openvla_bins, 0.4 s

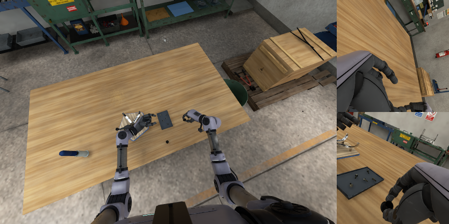R 131 55 855, -37 34 87, -61 -79 5, 4, tips 15 34 125, 22 60 126, 5 45 66, -12 42 58, -27 39 53. L -94 52 752, 99 -11 4, 11 68 -72, 27, tips 15 -17 124, 23 -75 125, 5 -43 74, -11 -40 66, -27 -38 59. Base. Camera 890, 0 -36 -93

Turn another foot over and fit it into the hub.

99 124 109 130 74 139 0 128 128 128 128 128 128 128 128 128 128 128 128 128 128 128 145 126 128 128 128 128 72 128 128 128 128 128 128 128 128 128 128 128 128 128 128 128 128 128 128
